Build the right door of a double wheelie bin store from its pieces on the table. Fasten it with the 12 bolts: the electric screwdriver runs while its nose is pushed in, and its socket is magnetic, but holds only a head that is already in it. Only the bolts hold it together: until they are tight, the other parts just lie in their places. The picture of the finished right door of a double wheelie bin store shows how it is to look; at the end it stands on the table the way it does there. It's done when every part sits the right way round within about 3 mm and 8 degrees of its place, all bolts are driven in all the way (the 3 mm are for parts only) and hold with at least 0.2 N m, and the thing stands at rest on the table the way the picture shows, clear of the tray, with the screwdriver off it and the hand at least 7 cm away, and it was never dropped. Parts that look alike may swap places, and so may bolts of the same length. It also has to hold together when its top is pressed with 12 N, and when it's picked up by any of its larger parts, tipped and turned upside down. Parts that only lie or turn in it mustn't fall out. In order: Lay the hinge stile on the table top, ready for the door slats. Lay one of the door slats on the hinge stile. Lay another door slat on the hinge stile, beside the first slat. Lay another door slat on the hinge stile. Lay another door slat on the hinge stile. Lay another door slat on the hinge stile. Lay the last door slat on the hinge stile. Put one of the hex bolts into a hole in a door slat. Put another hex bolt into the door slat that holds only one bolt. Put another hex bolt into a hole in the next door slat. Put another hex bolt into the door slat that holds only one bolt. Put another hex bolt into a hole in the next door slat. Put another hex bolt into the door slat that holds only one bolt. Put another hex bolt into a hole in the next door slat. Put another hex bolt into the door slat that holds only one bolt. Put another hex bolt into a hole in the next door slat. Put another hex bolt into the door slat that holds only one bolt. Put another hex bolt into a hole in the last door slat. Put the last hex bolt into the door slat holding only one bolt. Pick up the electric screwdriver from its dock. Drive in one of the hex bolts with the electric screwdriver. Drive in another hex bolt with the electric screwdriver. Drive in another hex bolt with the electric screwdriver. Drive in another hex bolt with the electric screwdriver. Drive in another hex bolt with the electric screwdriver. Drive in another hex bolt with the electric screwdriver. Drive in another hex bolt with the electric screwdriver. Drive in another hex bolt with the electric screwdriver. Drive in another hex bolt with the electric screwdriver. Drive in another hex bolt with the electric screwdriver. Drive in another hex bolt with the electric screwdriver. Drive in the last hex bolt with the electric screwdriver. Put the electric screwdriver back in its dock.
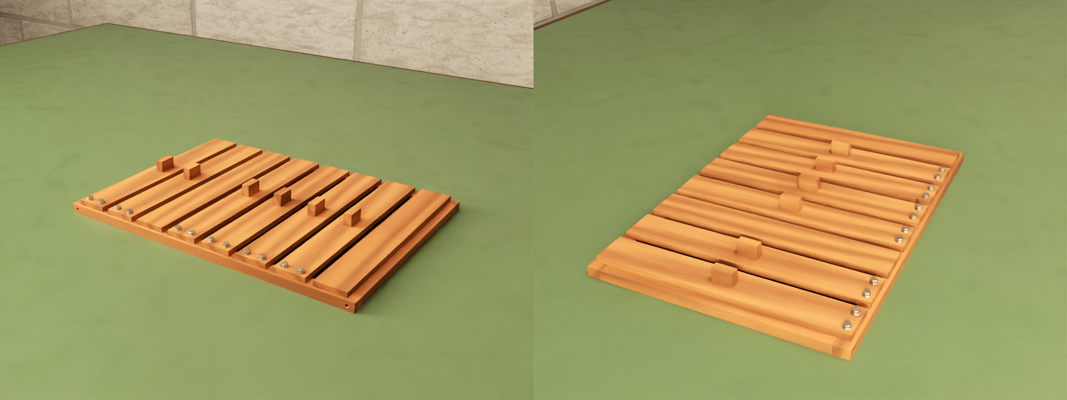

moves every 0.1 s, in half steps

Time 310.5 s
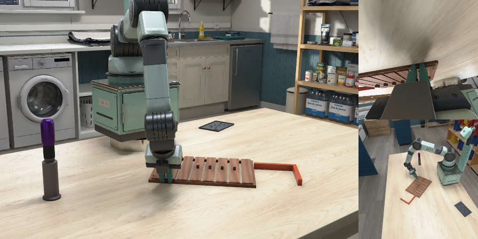C513 R493616544506582557401500511010e480498551

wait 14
R500498500
R498494498e490496499
R498494498e474496495
Re457500490
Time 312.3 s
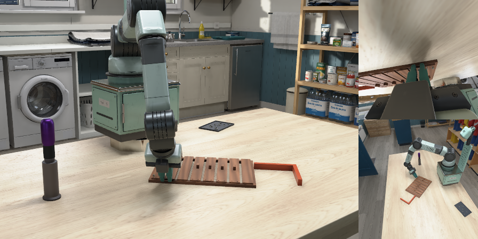C513 R493615544506582557401500511010e477497551

Re447504489
Re445508489
Re445512489
Re444516491
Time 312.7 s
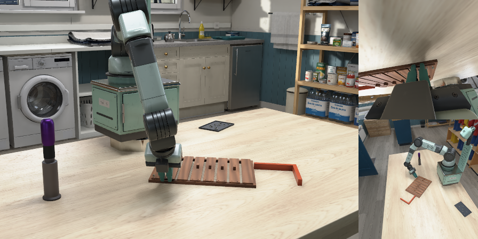C513 R493615544506582556401500511010e465499548

R502496498e454510493
R504484496
R516474499496500502500
R536472504490500507500
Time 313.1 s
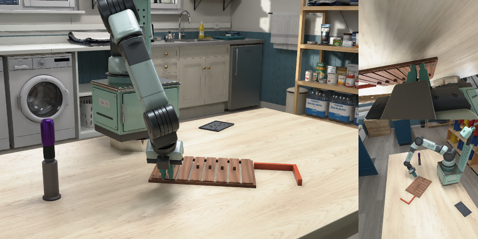C513 R495612543506583555401499511010e461498548

R555476515485500511500
R573484526481500513500
R582490537479500515500
R584492545479500513500e586464537
